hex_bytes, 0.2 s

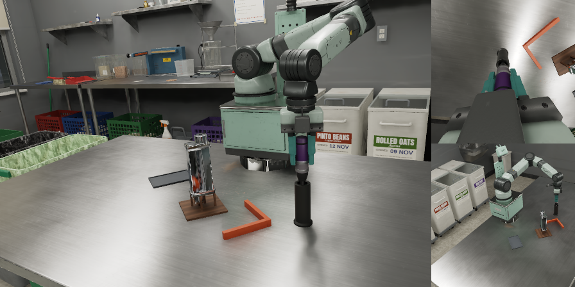R 183 304 801, 0 100 0, -99 0 16, 32. Camera 480, -3 29 96, 100 9 0

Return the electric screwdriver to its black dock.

8037FF81A800800800C4A
